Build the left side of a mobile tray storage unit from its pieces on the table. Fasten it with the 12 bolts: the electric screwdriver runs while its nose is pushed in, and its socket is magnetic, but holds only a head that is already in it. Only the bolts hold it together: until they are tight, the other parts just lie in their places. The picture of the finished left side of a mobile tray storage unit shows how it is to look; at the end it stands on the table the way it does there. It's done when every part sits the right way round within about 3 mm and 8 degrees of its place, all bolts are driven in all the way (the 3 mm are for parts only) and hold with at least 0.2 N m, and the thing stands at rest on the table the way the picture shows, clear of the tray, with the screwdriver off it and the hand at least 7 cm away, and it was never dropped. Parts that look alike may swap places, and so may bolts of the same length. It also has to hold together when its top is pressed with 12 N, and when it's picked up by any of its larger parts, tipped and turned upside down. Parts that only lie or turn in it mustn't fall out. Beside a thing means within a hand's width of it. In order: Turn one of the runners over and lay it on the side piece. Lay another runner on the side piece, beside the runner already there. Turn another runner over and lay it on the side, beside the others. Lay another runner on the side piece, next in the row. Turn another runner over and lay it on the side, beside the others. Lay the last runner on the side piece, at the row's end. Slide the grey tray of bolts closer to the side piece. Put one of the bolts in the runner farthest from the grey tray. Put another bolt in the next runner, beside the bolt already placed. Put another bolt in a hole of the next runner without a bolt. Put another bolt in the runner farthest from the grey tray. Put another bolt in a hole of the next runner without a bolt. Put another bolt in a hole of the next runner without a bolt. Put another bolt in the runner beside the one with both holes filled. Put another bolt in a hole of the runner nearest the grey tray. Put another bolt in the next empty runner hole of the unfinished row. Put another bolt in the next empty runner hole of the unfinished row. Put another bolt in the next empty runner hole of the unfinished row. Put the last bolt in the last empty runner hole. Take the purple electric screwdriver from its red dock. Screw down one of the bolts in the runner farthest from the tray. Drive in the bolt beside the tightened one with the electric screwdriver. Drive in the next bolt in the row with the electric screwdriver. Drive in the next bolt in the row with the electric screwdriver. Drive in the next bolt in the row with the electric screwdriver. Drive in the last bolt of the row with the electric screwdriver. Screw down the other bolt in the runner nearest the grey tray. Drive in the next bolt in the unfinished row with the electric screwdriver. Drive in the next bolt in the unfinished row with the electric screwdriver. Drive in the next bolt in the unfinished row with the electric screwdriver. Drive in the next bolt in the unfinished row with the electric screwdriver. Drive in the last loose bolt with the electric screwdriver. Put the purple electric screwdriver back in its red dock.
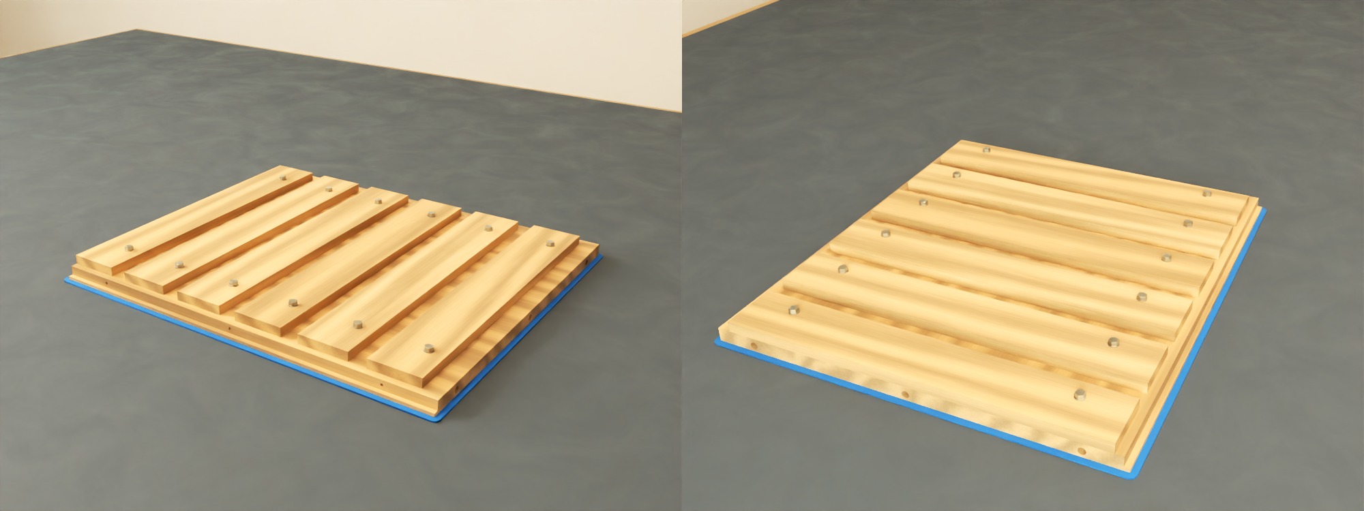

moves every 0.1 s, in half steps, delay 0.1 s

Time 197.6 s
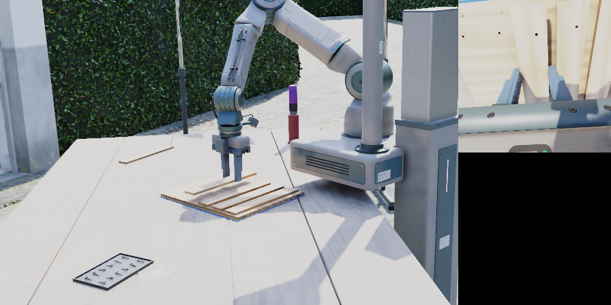C514 R493634692500600500570500429037e525513747

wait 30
R500504500
R500514500
R500522500
R500522502
